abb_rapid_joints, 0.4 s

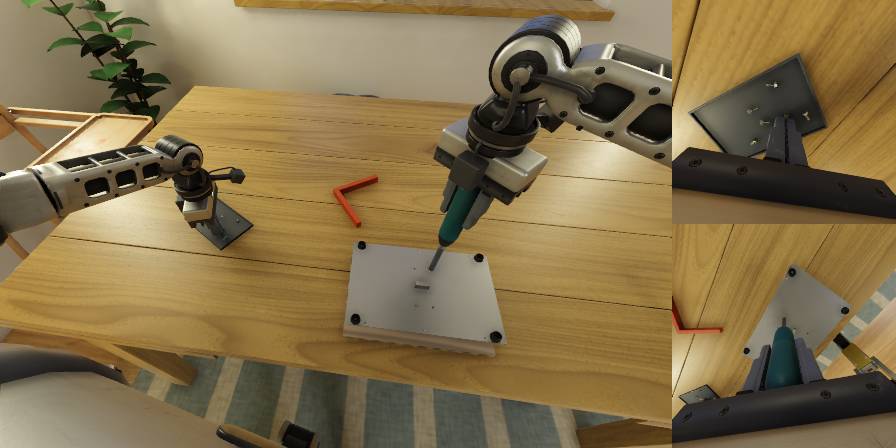R joints 83 24 -80 95 -96 97 105, 444 -62 226, 0 0 -100, -57 -82 0, 31. L joints 43 61 -61 78 -109 72 -46, 435 423 15, 0 0 -100, -87 -49 0, 2. Torso joints 434. Base. Head 18 50. Camera 113 23 543, 61 20 -77, 31 -95 0
T_ROB_R: MoveAbsJ [83.3,23.8,-80.2,95.2,-95.6,97.2,104.7], vmax, fine, tool0;
T_ROB_R: g_MoveTo 30.9;
T_ROB_L: MoveAbsJ [42.6,60.7,-61.0,78.2,-108.8,72.3,-46.5], vmax, fine, tool0;
T_ROB_L: g_MoveTo 1.7;
Set_torso [434.3];
Set_base [0.0,0.0,0.0];
Set_head [17.9,50.0];

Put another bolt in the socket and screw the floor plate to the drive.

T_ROB_R: MoveAbsJ [83.3,23.2,-80.4,94.4,-95.7,97.3,104.6], vmax, fine, tool0;
T_ROB_R: g_MoveTo 20.9;
T_ROB_L: MoveAbsJ [42.5,60.6,-61.0,78.1,-108.8,72.1,-46.5], vmax, fine, tool0;
T_ROB_L: g_MoveTo 0.2;
Set_base [0.1,0.1,0.0];
Set_head [17.8,50.0];
